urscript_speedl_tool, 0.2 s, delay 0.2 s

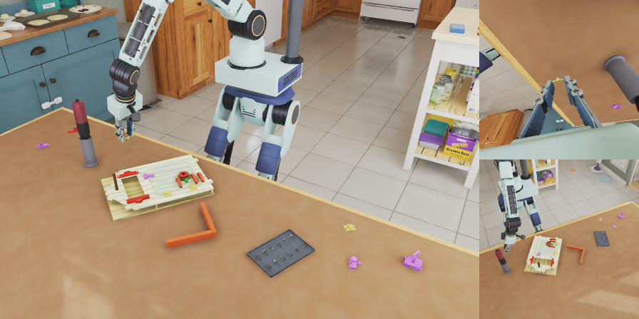R -394 708 1263, -20 92 33, -66 12 -74, 27. Base. Camera 773, 0 54 84, 100 0 0

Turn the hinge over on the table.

speedl(in_tool([0.014, 0.015, -0.006, -0.01, 0.70, -0.14]), a=5)
rq_move(213)
set_base([0.000, 0.000, 0.00])
